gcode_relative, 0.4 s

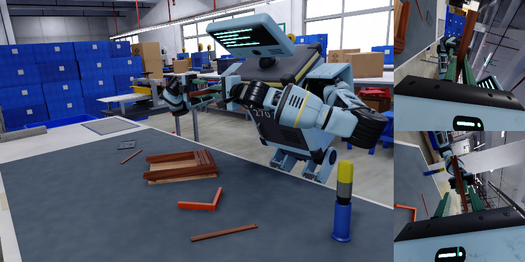R 444 -50 368, 0 100 0, 0 0 100, 41. L 472 38 369, 0 -100 -1, 0 -1 100, 15. Base. Camera 1133 848 513, -56 -79 -27, -80 59 -8

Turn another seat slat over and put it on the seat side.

T1 G91 G1 X0.3 Y37.9 Z0.8 A0.3 B-0.3 C0.1 S26.4
T2 G91 G1 X0.0 Y0.0 Z0.0 A0.0 B0.0 C0.0 S8.0
